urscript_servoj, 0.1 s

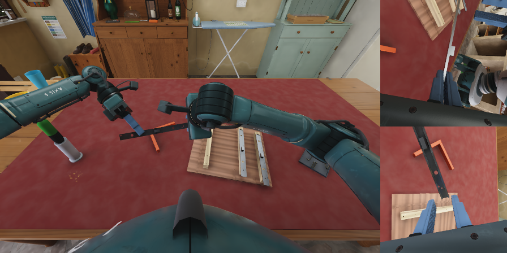R joints 67 21 -68 122 -139 98 -16, 446 1 204, 59 21 -78, 78 10 62, 29. L joints 74 47 -76 81 -50 92 -25, 438 163 176, -45 -62 -64, -67 -24 71, 4. Torso joints 353. Base. Head 0 45. Camera 111 0 523, 71 0 -71, 0 -100 0
servoj([1.1702, 0.3739, -1.1900, 2.1291, -2.4312, 1.7084, -0.2768]) # right
rq_move(187) # right
servoj([1.2980, 0.8137, -1.3350, 1.4129, -0.8790, 1.6063, -0.4354]) # left
rq_move(246) # left
set_torso([0.353])
set_base([0.000, 0.000, 0.0000])
set_head([0.0004, 0.7836])

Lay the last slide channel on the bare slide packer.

servoj([1.2769, 0.2629, -1.3188, 2.0900, -2.4523, 1.6893, -0.2072]) # right
servoj([1.2959, 0.8140, -1.3348, 1.4125, -0.8787, 1.6048, -0.4380]) # left
rq_move(255) # left
set_torso([0.354])
set_base([0.000, 0.000, -0.0001])
set_head([0.0029, 0.7836])
